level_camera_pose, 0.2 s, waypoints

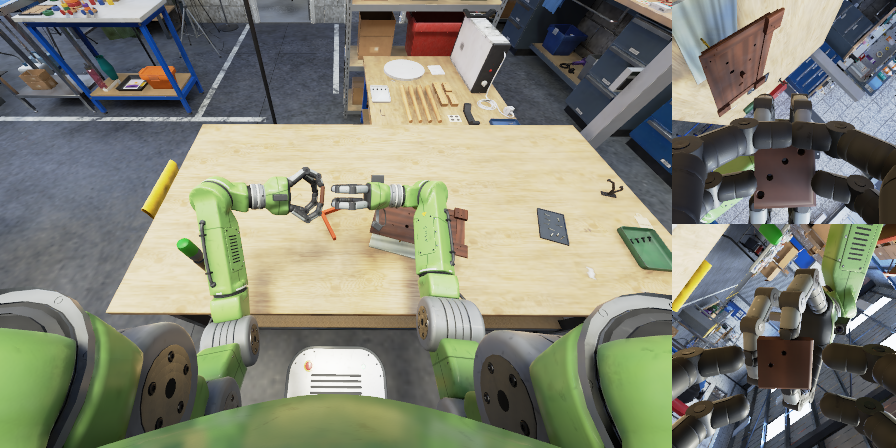R -14 465 389, -100 0 1, 0 -71 -71, 46, tips 18 -31 130, 18 31 130, -18 31 130, -18 -31 130. L -38 475 402, 90 31 31, 0 -70 71, 0, tips 18 9 129, 18 -1 129, -18 -24 129, -18 26 130. Base. Camera 769, 0 84 55, 100 0 0
R497616347400500501500429429046t500500500i500500500m500500500r500500500 L491619351590531531500430571000t500500500i500500500m500500500r500500500 B500500500

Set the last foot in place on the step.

R495616348400497503500428431046m500501500 L491619351590531531500430571001t500485490i500523481m500526486r500473485
